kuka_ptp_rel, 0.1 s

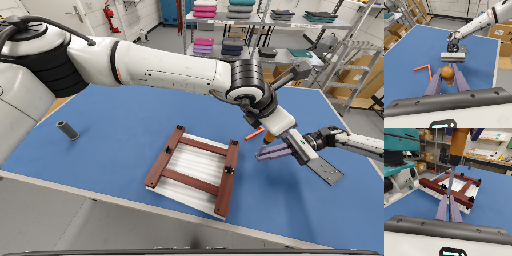R joints 64 60 -100 63 -14 83 -125, 416 -263 93, -13 94 -31, 99 13 0, 8. L joints 101 -3 -98 91 -101 40 -147, 420 -264 256, 22 -67 -71, -95 -32 1, 35. Torso joints 361. Base. Camera 148 -1 567, 66 0 -75, -1 -100 0

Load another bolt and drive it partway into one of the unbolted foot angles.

R: PTP_REL {A1 0.27, A2 -0.07, A3 0.02, A4 -0.75, A5 -0.34, A6 0.81, A7 0.10}
R: GRIP(8.8)
L: PTP_REL {A1 0.18, A2 0.21, A3 0.15, A4 0.28, A5 0.12, A6 0.14, A7 0.04}
L: GRIP(0.1)
